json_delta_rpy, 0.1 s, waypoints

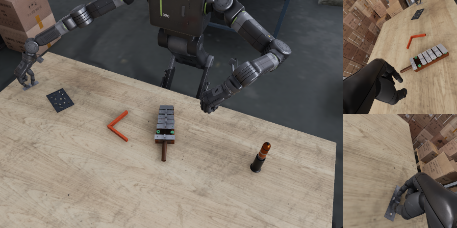R 510 -685 17, 0 0 -100, 94 -35 0, 9, tips 15 30 124, 16 64 125, 6 44 74, -10 40 66, -21 39 60. L 474 331 248, -1 0 -100, -50 86 0, 6, tips 15 -31 124, 15 -63 126, 7 -43 74, -10 -41 66, -22 -39 59. Base. Camera 1193 473 1083, -58 -25 -77, -40 91 1

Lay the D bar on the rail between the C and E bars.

{"right": {"position": {"x": -0.1, "y": -0.5, "z": 0.4}, "rotation": {"roll": -0.1, "pitch": 0.1, "yaw": 0.5}, "grip": 0.03, "thumb": {"thumb_x": 0.0, "thumb_y": 4.0, "thumb_z": 0.0}, "index": {"index_x": 0.0, "index_y": -4.9, "index_z": 0.0}, "middle": {"middle_x": 0.0, "middle_y": 0.1, "middle_z": -1.1}, "ring": {"ring_x": 0.0, "ring_y": -0.2, "ring_z": 0.0}, "little": {"little_x": 0.1, "little_y": 0.0, "little_z": 0.1}}, "left": {"position": {"x": -0.3, "y": -0.4, "z": 0.3}, "rotation": {"roll": 0.0, "pitch": -0.1, "yaw": 0.0}, "thumb": {"thumb_x": 0.0, "thumb_y": 0.3, "thumb_z": 0.1}, "index": {"index_x": 0.0, "index_y": 0.4, "index_z": 0.0}, "middle": {"middle_x": 0.0, "middle_y": 0.3, "middle_z": -0.3}, "ring": {"ring_x": 0.0, "ring_y": 0.0, "ring_z": 0.1}, "little": {"little_x": 0.2, "little_y": -0.3, "little_z": -0.7}}, "base": {"forward": 0.0, "left": 0.5, "turn_left": 0.0}}
